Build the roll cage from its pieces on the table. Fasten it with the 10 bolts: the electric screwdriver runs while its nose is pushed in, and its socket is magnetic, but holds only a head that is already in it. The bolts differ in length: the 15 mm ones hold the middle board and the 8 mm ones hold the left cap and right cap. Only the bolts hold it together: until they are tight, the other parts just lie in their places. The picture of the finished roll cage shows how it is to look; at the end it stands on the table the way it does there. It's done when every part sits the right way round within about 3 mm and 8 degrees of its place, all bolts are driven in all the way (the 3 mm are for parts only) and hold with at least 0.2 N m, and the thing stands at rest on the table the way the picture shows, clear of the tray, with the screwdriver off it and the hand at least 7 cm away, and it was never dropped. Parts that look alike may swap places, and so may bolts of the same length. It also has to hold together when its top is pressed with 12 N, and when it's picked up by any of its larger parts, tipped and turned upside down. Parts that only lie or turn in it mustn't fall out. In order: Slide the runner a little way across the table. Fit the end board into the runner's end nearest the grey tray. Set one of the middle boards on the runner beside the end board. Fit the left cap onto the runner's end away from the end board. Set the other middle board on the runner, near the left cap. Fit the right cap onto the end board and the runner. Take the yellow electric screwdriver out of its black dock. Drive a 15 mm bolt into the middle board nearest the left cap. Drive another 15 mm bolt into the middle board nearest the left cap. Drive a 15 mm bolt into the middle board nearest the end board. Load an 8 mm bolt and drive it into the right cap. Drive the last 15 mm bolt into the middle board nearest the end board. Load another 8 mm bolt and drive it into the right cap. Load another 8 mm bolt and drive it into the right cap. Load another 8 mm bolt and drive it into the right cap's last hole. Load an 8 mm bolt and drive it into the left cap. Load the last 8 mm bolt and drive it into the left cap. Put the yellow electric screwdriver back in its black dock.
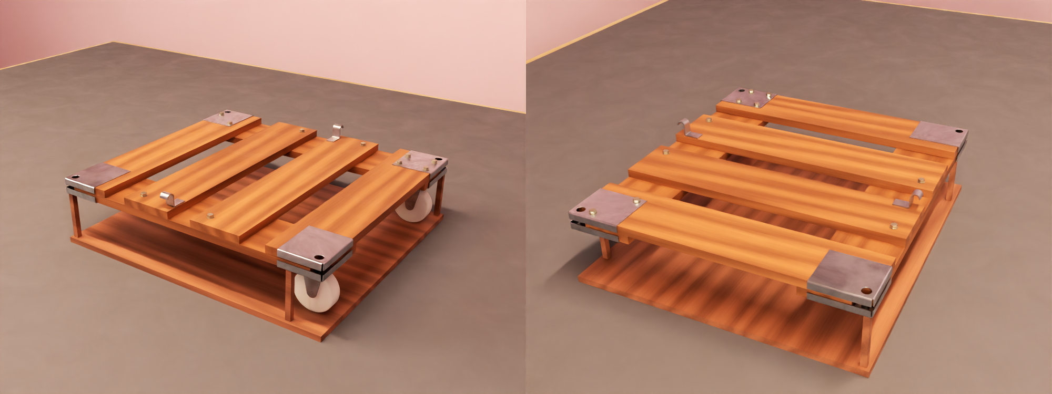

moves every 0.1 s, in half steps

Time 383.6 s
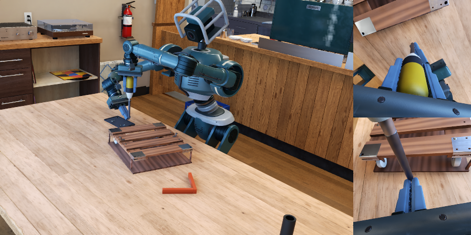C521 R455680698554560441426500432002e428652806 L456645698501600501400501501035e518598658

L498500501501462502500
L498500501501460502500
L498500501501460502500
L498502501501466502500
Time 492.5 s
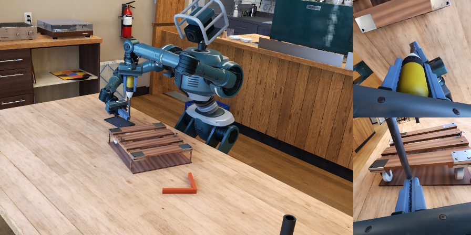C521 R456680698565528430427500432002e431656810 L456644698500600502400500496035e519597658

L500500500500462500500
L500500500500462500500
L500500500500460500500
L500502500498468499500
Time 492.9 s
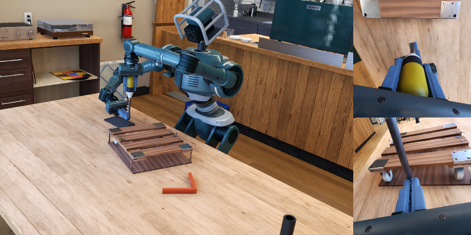C521 R456680698565528430427500432002e431656810 L456644698499600502405500468035e520595658

L500502500499482498500
hold
L500500500500500500500
hold
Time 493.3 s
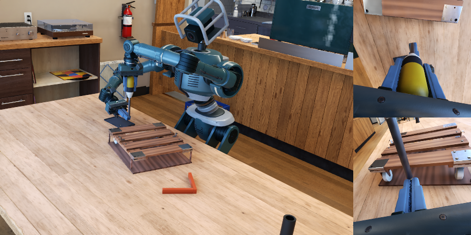C521 R456680698565528430427500432002e431656810 L455644698499600502407500464035e520595658

Le489538491
hold
hold
hold
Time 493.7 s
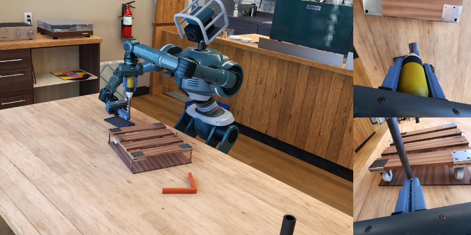C521 R456680698565528430427500432002e431655810 L455644698499600502407500464035e518600657

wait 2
L502500499
hold
L502502501
L501502502500506500500
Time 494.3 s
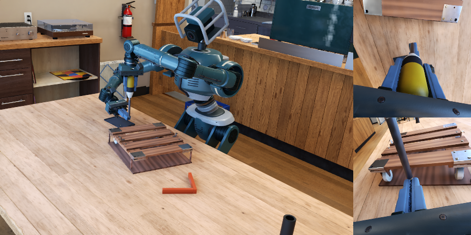C521 R456680698566528430427500432002e431655810 L456644698499600502407500464035e518600657

L499500502500522500500
L497500503500534500500
L498502501502538499500
L499502498502540499500
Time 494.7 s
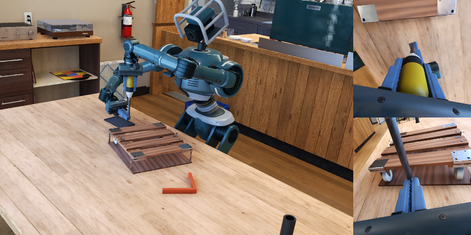C521 R455680698565528430427500432002e431655810 L455644699500600502401500484035e518601657

L501500496500540500500
L501500498500540500500
L502500499500540500500
L501502502500540500500
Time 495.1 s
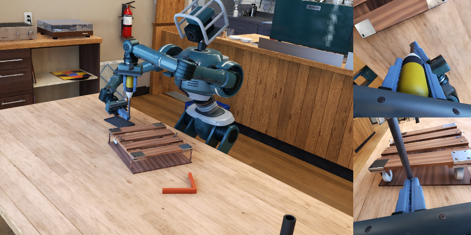C521 R456680698565528430427500432001e431655810 L456644698500600502401500514035e518602657

L501502502500540500500
L501500502500540500500
L501500502500540500500
L500500500500540500500
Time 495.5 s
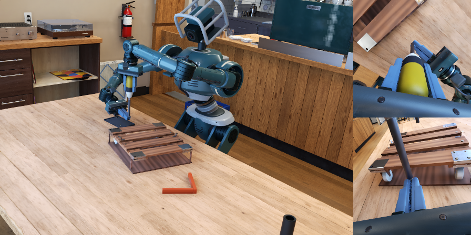C521 R456680698565528430427500432001e431655810 L456644699501600501409500542035e517603657

L500500500500538500500
L500500500502538501500
L500500500501540502500
L500502500500540500500
